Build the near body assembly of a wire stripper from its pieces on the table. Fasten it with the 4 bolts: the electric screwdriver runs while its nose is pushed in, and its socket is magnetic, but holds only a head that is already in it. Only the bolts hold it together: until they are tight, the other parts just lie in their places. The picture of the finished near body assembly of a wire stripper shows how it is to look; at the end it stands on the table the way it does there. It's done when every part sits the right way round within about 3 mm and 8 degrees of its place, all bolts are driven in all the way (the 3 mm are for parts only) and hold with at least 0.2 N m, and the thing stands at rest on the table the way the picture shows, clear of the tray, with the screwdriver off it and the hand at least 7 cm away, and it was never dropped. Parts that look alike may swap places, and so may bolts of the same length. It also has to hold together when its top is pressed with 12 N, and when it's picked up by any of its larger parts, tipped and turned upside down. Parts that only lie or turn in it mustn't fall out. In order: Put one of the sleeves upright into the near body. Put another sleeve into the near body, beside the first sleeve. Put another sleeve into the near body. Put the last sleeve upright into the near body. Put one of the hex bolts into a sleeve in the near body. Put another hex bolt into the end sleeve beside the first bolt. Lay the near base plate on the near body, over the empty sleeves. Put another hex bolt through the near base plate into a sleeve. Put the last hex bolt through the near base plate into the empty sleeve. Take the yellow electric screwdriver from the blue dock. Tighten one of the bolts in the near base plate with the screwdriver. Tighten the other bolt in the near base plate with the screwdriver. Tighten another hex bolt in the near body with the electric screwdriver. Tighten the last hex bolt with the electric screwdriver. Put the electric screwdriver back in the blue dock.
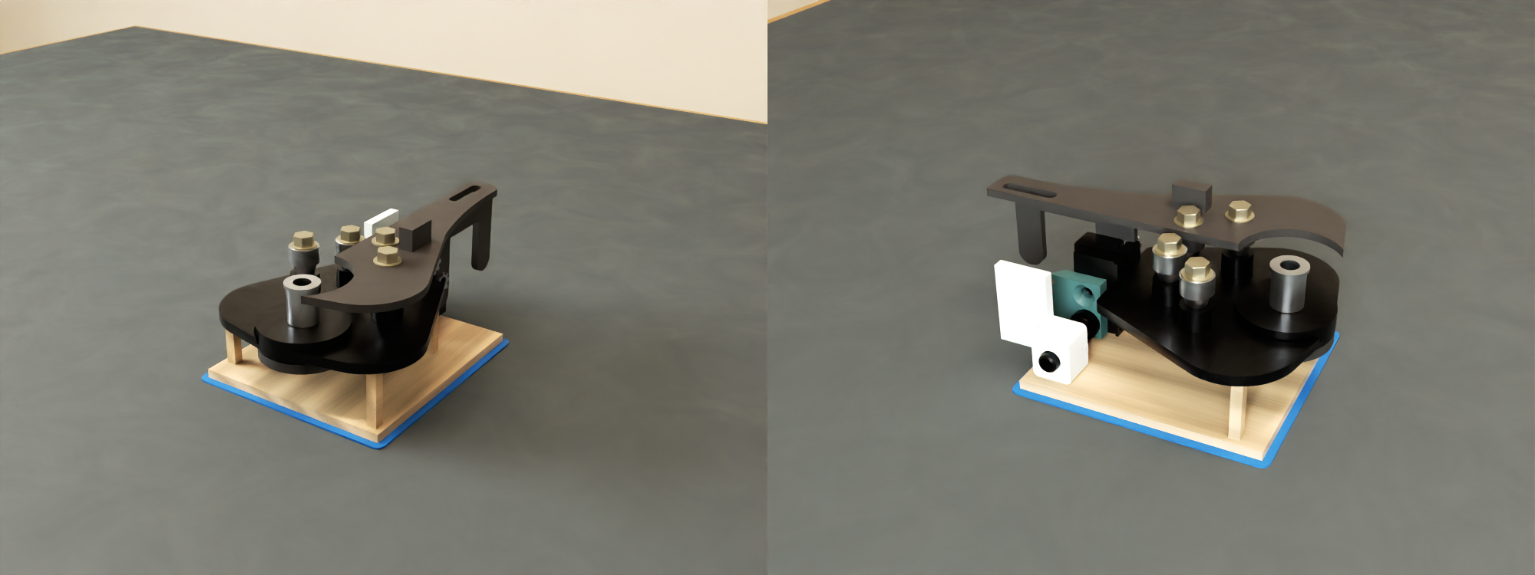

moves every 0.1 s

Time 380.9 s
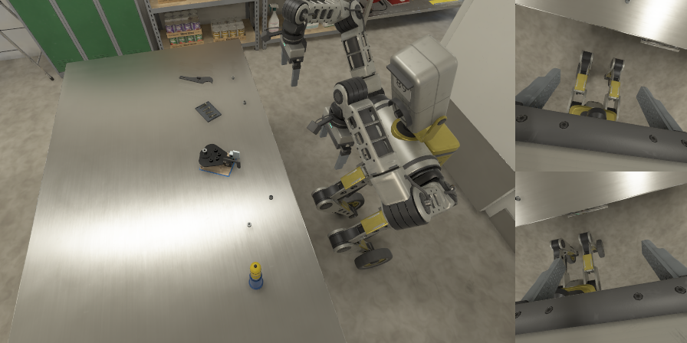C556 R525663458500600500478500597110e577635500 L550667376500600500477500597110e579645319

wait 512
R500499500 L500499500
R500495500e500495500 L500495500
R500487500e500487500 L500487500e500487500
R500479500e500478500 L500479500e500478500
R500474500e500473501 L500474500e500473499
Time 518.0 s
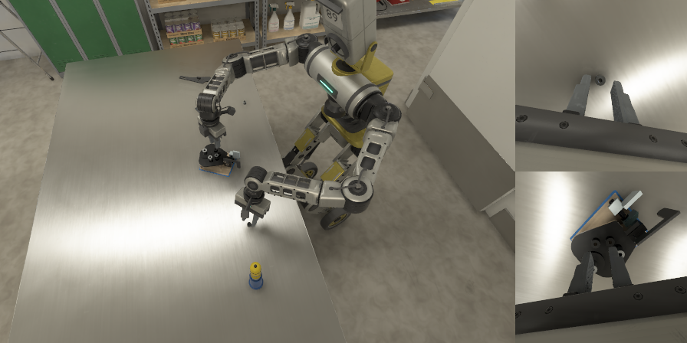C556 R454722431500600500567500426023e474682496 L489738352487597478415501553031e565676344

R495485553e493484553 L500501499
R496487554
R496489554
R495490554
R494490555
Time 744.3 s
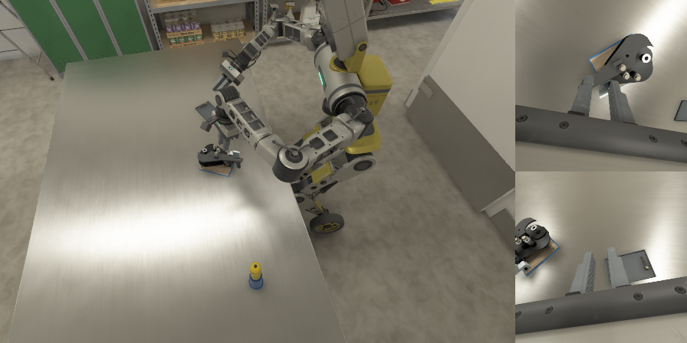C556 R451710494430554453444498583019e525687580 L464706415484598491450500586024e519663362

R498500488500497500500 L505500489500497500500 B500500451
R496500482500496500500 L507500483500496500500 B500500463
R495500477500495500500 L509500478500495500500 B500500478
R493500473500494500500 L510500475500494500500
R494500472500494500500 L510500475500494500500
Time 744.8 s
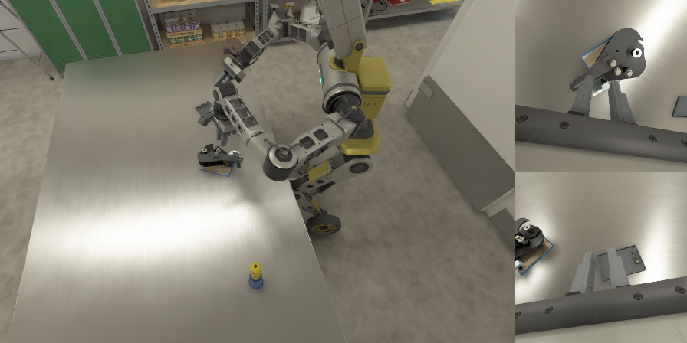C556 R452710495430554453444498583019e532689581 L464706416484598491450500587024e512663363

R496500477500496500500 L508500480500495500500
R498500488500498500500 L505500489
R499500496 L502500496
R500500499500499500500 L501500499
hold
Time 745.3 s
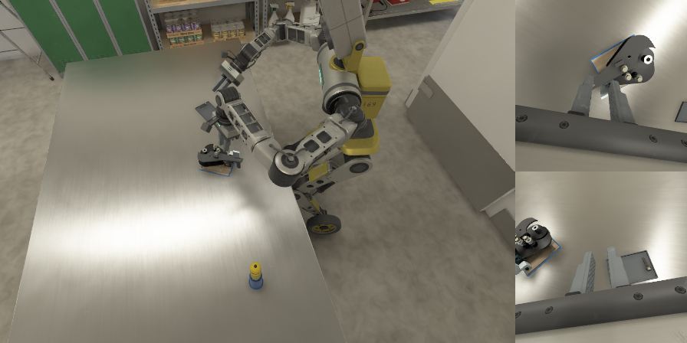C556 R451710490431554451441498581019e527690577 L466706411485598491447500585024e516664359

hold
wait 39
R500500500500500500503
R499501500501502499500 L502500496
R498502501502506498496 L505500490
R497504502503513495500 L510500479
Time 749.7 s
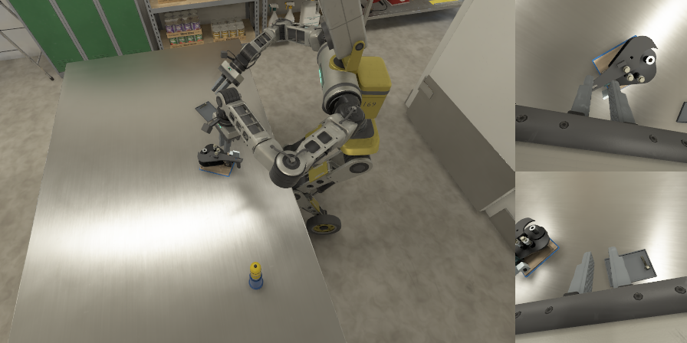C556 R450711490430555454444498583022e526691576 L467706409485598490447500585024e517664357

R496505504504519493500 L514500469
R495506505505524491500 L518500460
R494507506505526490500 L520501455
R494507506503527489500 L521500454
R494508506502528488500 L521499454
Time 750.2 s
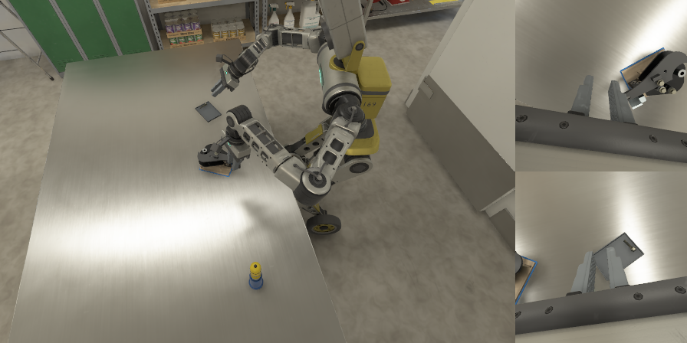C556 R448714493429569489483498598018e515691564 L476706389485598491447500585024e535667344

R494508506501528488500 L522499454
R495508505500527488500 L522501454
R495508505499527489500e484491472 L522500454
R494508505497527489500e485485475 L521500453
R493507506496527489500e488483478 L520500456
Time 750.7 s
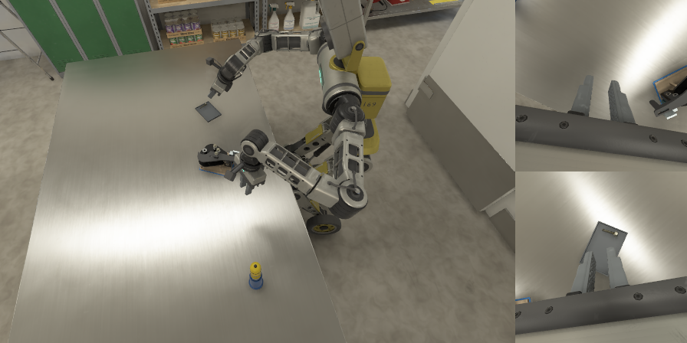C556 R445718496446582518528498596018e505687548 L486706366485598491447500585024e558670337

R494507506494527490500 L518500460
R494507506493527491500e493489482 L514500470
R494509506492527491500 L509500481
R494507506491527493500 L504500491
R494508505490527494500
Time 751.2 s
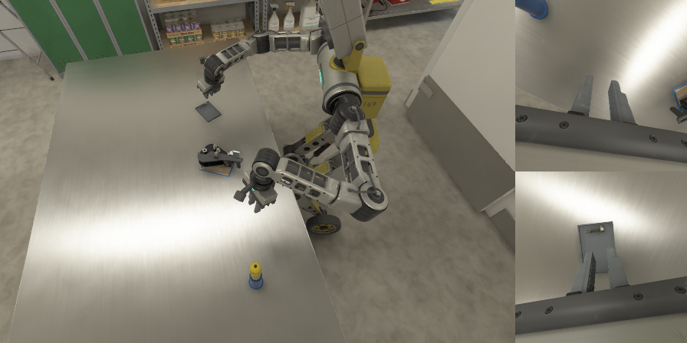C556 R441722499476593527574500567018e501683538 L494706350485598491447500585024e569671336

R494508506489526495500
R494509506488526495500
R495509506488526497500
R495508505488526498500
R494507505487526500500
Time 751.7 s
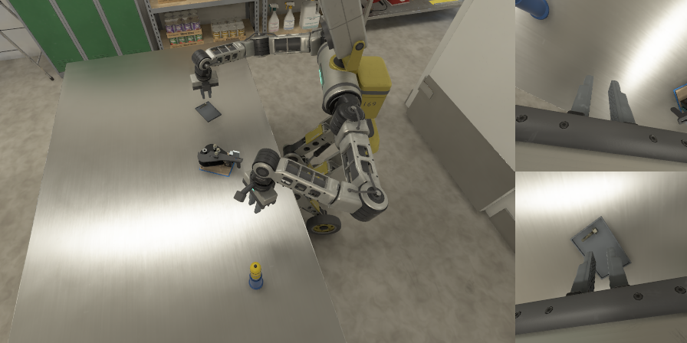C556 R438727502494599513597503524018e501684535 L494706350485598490447500585024e569671336

R494508505486526501500
R494508505486526502500
R494508505486526503500
R495509505487526505500
R496510505487526506500
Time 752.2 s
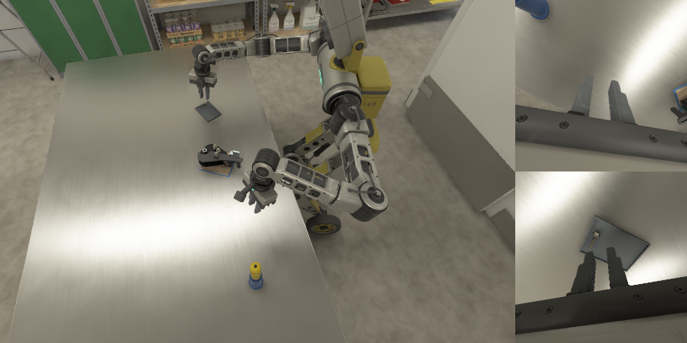C556 R435731505490599491596507474018e504690542 L494706350485598490447500585024e569671336

R496510504487526507500
R496509504488526508500
R497509503489524509500
R498509503490522509500e517524516
R499508502492517507500
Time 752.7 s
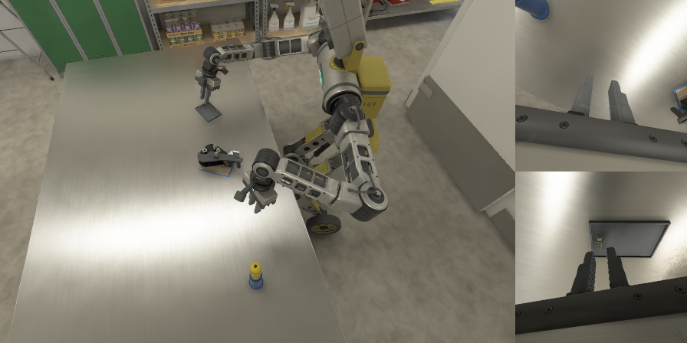C556 R434736507469593480573510433018e512702552 L494706350485598490447500585024e569671336

R499505500495511505500
R499502500498505503500
hold
hold
hold
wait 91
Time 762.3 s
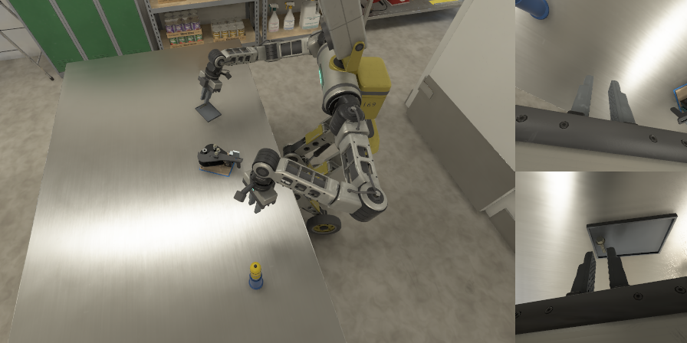C556 R433738507462590479566510425018e515705554 L494706350485598490447500585024e569671336

R500504500
R500509500
R500512500500499500500
R500511499
R500509499
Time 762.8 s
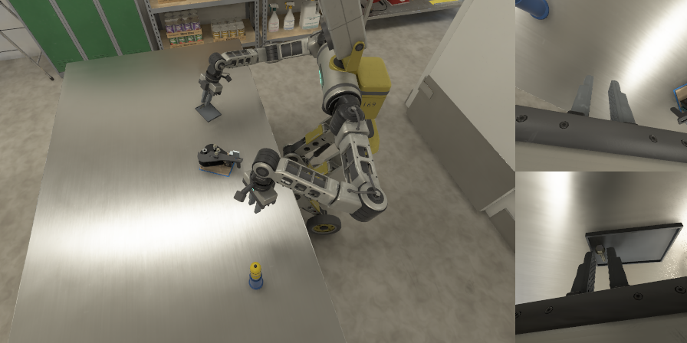C556 R433742507462590479566510426018e515706554 L494706350485598490447500585024e569671336

R499506500
R499504501
R500502500500500500482
hold
hold
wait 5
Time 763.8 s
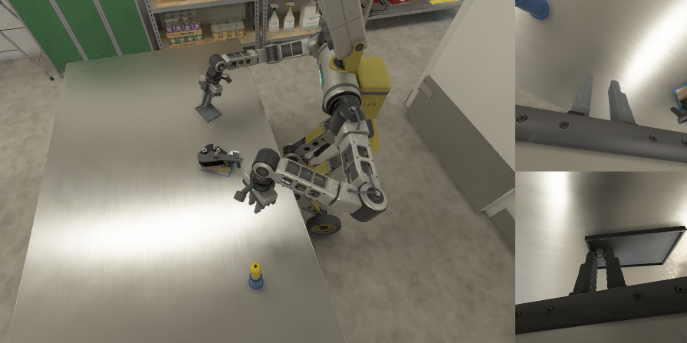C556 R433744507462590479566510426013e516707554 L494706350485598490447500585024e569671336

hold
hold
Re498489506
hold
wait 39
R500499500
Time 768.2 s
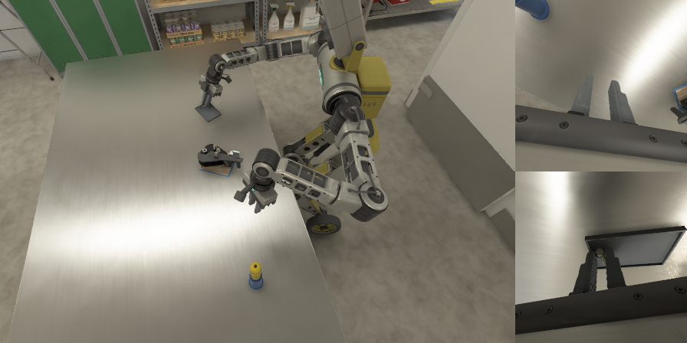C556 R433744507462590479566510426013e515704555 L494706350485598490447500585024e569671336

R500493500
R500487498501498499500
R501485494504491495500
R502487488508484491500
R503489483511479490500
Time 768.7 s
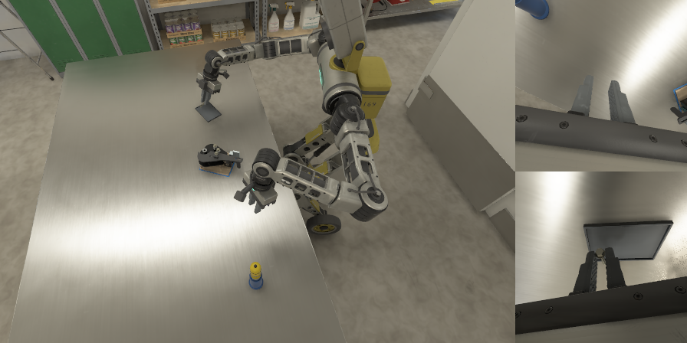C556 R434738504471594480576509435013e511699552 L494706350485598490447500585024e569671336

R504490479512476490500
R504491478513476491500
R504492478514476492500
R505493478515475493500
R505492477515475495500
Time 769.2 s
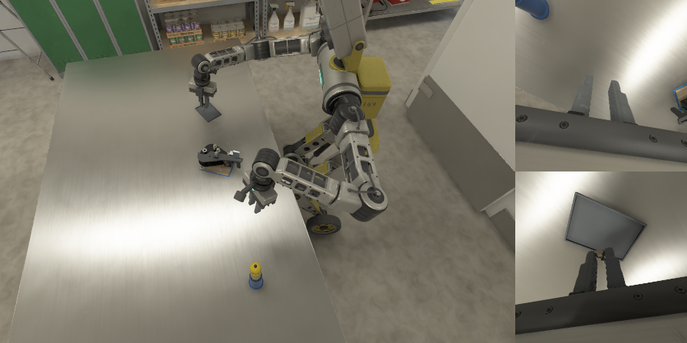C556 R436734494492599494596506472013e501688532 L494706350485598490447500585024e569671336

R504492477515475496500
R503493478515476498500
R504493477514475500500
R504493477514475501500
R504493477514475502500
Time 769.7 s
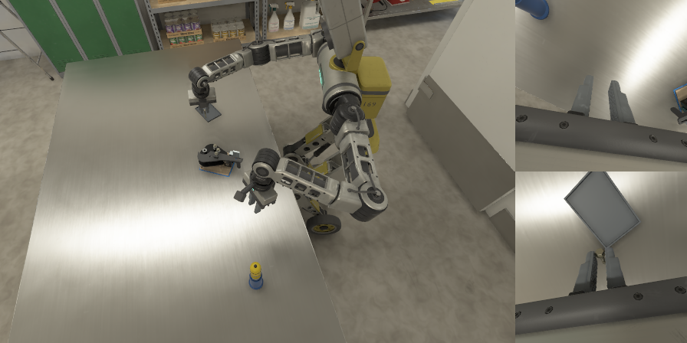C556 R438730481492598520597503524013e499680514 L494706350485598490447500585024e569671336

R504494477514475504500
R505495477513475505500
R505495477512475506500
R504494478511475508500e500502499
R504494478510474509500
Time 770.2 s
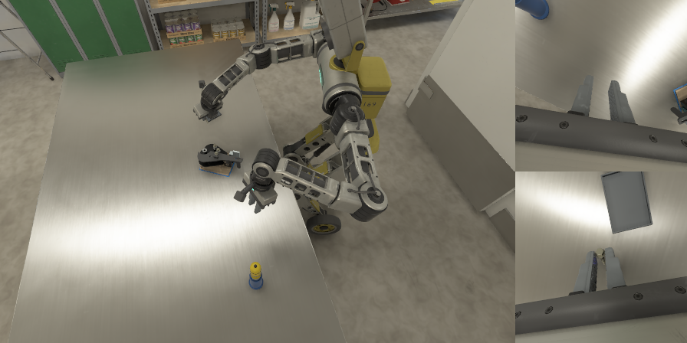C556 R440727470472590534579501562013e500679508 L494706350485598490447500585024e569671336

R504494478509474510500
R504494478508475511500
R505495478507475512500
R505495477505475512500
R504494478504475513500e499500513
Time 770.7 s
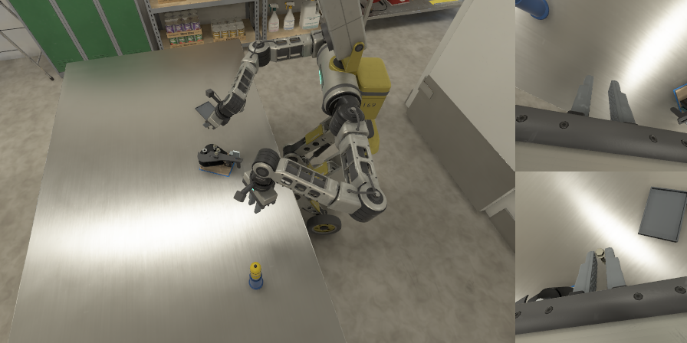C556 R443724458440576526541501591013e499678512 L494706350485598490447500585024e569672336

R503494478502475514500 Le500498500
R504494477501475514500 L500500500
R505494475500476513500
R506491469499482511500
R507491463499488507500e501488481
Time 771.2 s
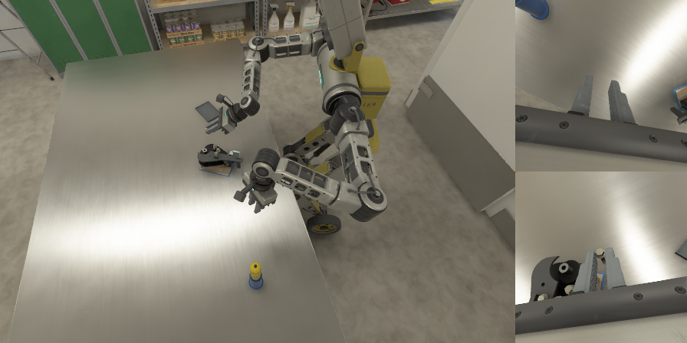C556 R445720443417556494495503600013e499678517 L494706350485598490447500585024e569671336

R508490455 Le500499500
R509491453e507491455
R509494455500500500500 Le499503500
R508496462
R506503476
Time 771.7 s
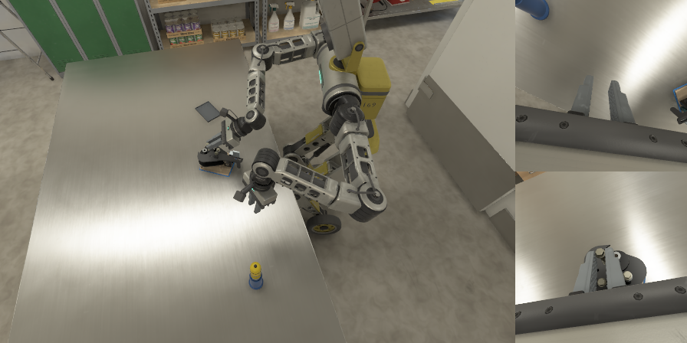C556 R449716420416554490490503599013e503674496 L494706350485598490447500585024e569671336

R503508488
R500505496
hold
hold
hold
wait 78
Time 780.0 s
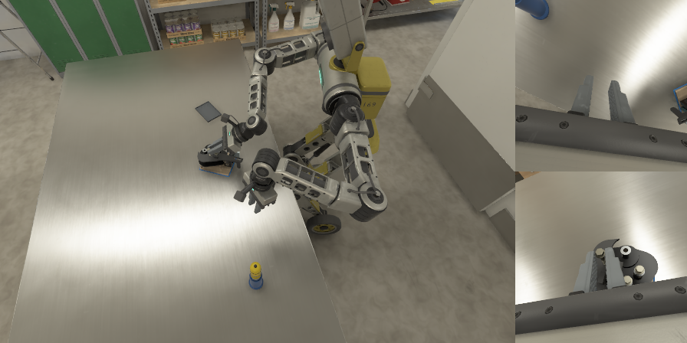C556 R450718417416554490490503599013e504675493 L494706350485598490447500585024e569671336

R500500500501500501500
R499500501503500502500
R499502501
R500504500
R500506500
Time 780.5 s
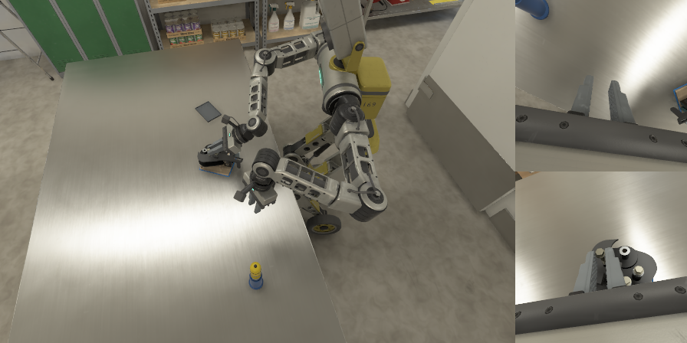C556 R450719417415553491490501599013e504675492 L494706350485598490447500585024e569671336

R500505500
R500503500
R500502500
R500502500
R500502500
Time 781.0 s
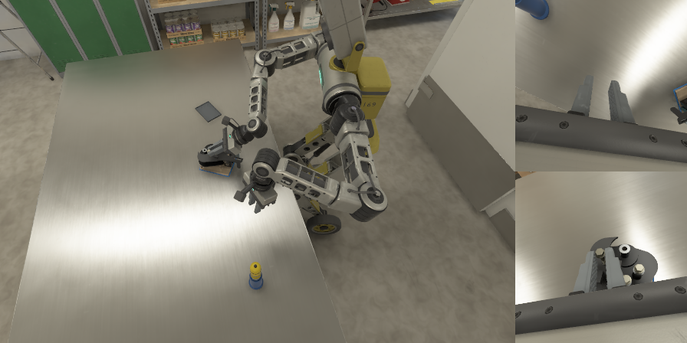C556 R450721417415552491490501599013e504676492 L494706350485598490447500585024e569671336

hold
R499502500
R499502500
R500503500
R500505500
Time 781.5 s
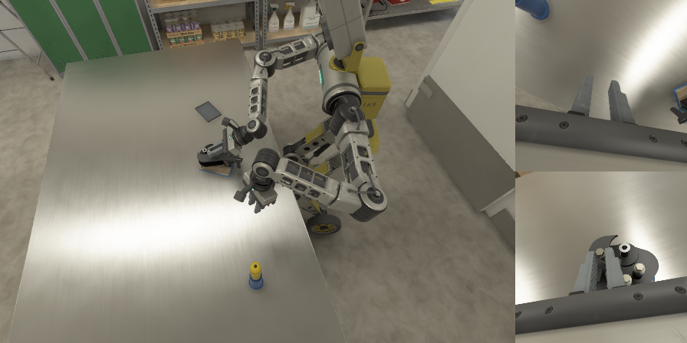C556 R450722417415553491490501599013e505677492 L494706350485598490447500585024e569671336

R500506500
R501505500
R501503500
hold
hold
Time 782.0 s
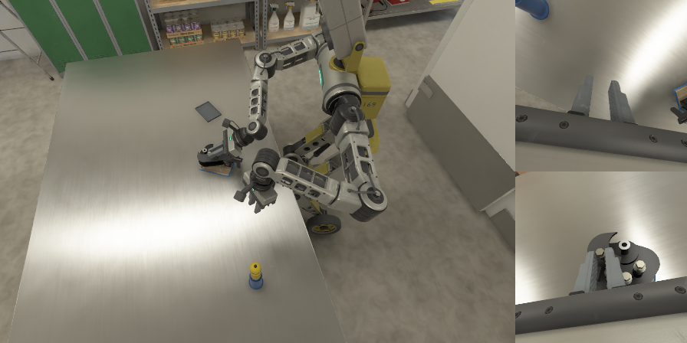C556 R450724417415552491490501599013e505678492 L494706350485598490447500585024e569671336

hold
hold
Re503476492
Le499500500
Re501490496
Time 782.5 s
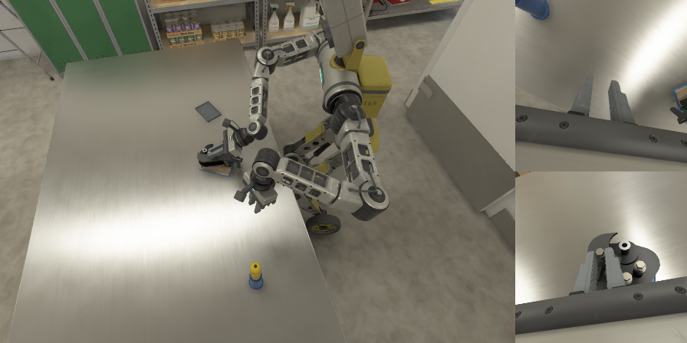C556 R450724417415552491490501599013e505672490 L494706350485598490447500585024e569670336

hold
hold
hold
hold
hold
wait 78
